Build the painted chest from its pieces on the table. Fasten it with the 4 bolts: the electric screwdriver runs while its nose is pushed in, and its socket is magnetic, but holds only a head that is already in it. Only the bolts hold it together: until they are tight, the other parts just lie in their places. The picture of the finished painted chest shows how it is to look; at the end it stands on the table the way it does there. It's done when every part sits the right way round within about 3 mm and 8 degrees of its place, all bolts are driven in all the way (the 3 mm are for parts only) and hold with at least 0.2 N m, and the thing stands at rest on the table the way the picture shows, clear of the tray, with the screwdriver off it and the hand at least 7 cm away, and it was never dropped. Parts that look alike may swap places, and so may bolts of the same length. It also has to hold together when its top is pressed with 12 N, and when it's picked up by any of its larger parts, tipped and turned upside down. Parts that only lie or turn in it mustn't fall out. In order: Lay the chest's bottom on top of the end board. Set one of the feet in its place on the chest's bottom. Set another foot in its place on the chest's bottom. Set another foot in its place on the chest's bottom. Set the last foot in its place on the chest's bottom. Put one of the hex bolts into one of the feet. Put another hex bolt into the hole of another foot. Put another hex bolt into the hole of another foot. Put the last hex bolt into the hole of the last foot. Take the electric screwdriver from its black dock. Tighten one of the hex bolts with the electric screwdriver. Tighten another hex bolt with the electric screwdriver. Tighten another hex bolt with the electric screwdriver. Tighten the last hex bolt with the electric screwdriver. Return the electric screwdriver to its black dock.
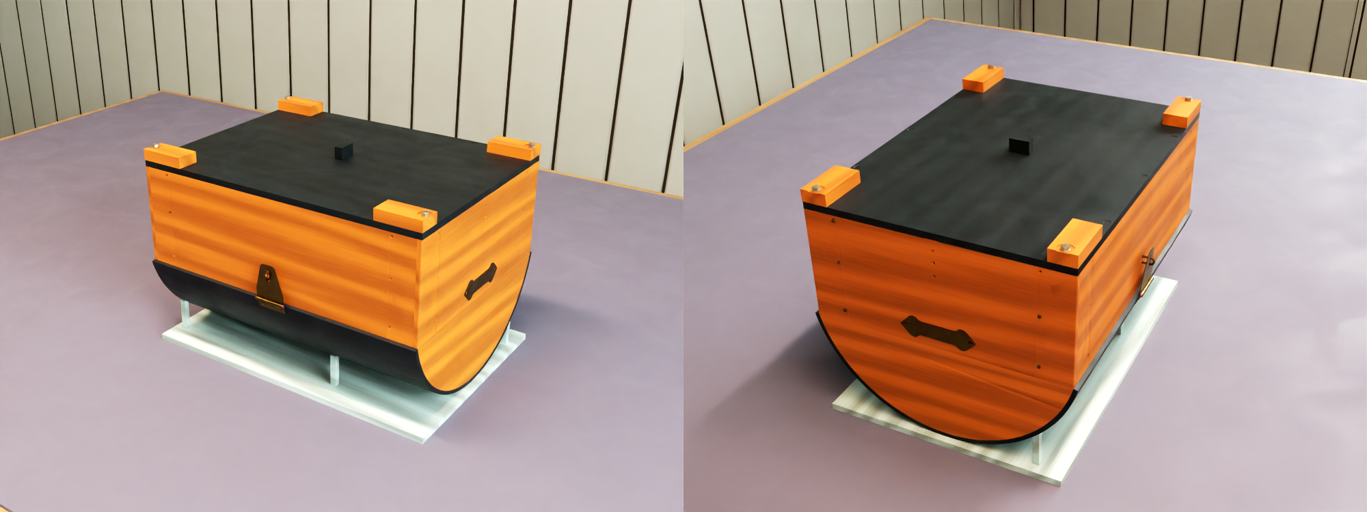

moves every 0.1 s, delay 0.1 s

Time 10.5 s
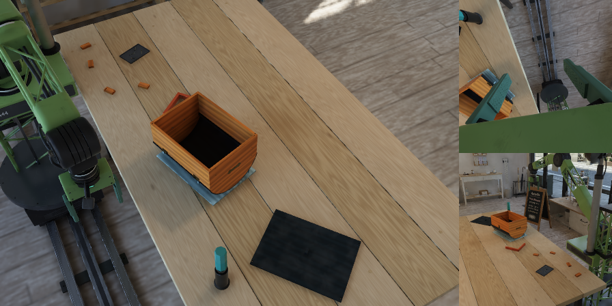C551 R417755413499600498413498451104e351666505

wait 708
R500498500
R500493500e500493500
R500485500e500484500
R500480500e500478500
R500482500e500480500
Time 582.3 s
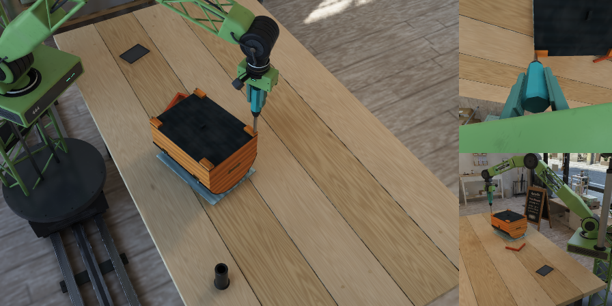C551 R519760510499600500415499552032e415665548

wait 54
R500500500
R501502500
R501504500
hold
R500504500
R500504500
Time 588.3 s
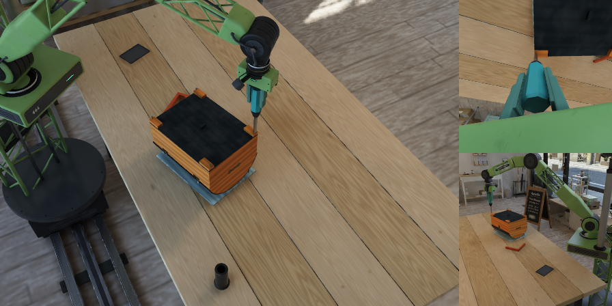C551 R519760510499600500415499552032e415665548

hold
R501504500
R501505500
hold
R501505500
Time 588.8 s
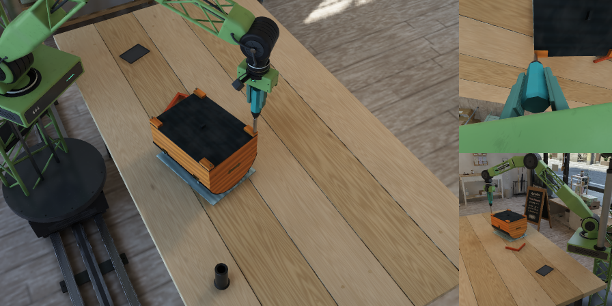C551 R519761510499600500415499552032e415665548

hold
R501505500
hold
R501505499
hold
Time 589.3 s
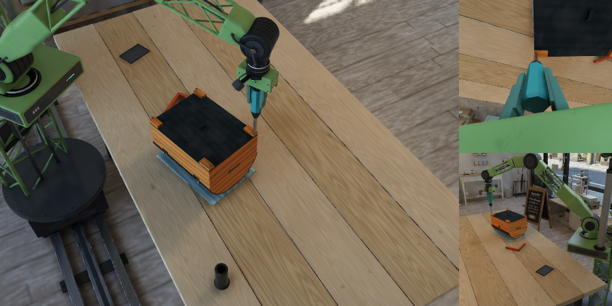C551 R519761510499600500415499552032e416665548

R501505500
R501505500
R501506500
hold
hold
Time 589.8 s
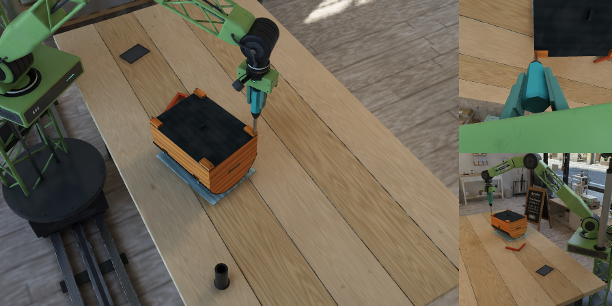C551 R519761510499600500415499552032e416665548

hold
hold
R501506500
hold
hold
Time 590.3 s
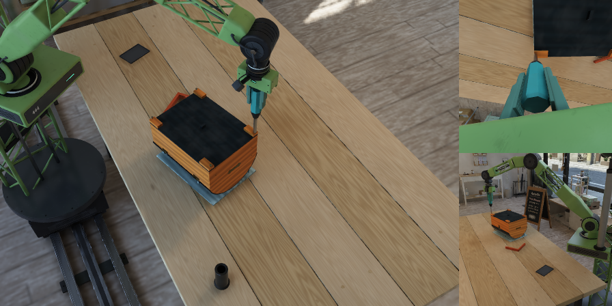C551 R519762510499600500415499552032e416665548

R501506500
hold
hold
R501506500
hold
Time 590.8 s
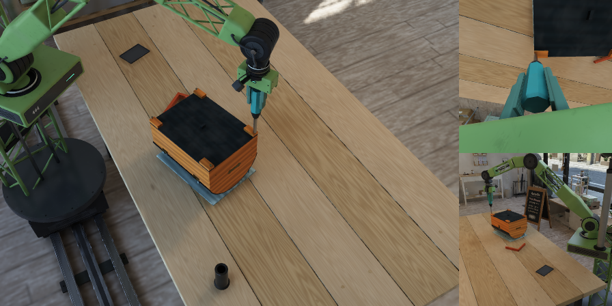C551 R519762510499600500415499552032e416665548

hold
R501506499
hold
R501506500
hold
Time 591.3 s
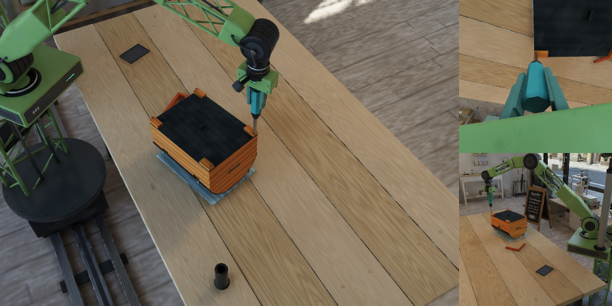C551 R519762510499600500415499552032e416665548

R501506500
hold
hold
hold
R501506500
